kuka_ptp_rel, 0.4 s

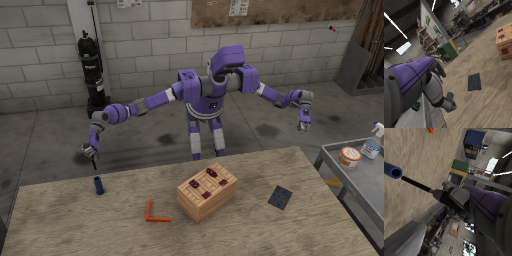R joints 22 70 49 60 70 -50 -106, 392 -838 312, 31 -87 -39, 91 39 -16, 0, tips 64 96 79, 21 39 84, 6 30 66, -11 30 70. L joints 37 56 25 113 79 -76 -13, 490 370 296, 31 -14 -94, -85 40 -34, 30, tips 16 -16 107, 16 -78 108, 6 -44 74, -10 -40 66. Torso joints 417. Base. Camera 1539 -609 1386, -73 23 -64, 27 96 3

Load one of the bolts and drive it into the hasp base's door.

R: SET_index({index_x -0.1, index_y -2.1, index_z -1.9})
R: SET_middle({middle_x 0.0, middle_y -0.6, middle_z -1.0})
R: SET_ring({ring_x 0.0, ring_y -0.9, ring_z -2.4})
